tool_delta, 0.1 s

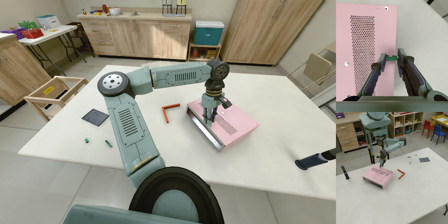R 212 451 339, 12 96 -24, -87 -1 -50, 27. Base. Camera 582, 0 75 66, 100 0 0

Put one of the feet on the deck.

R497499499499527501494 B500500500
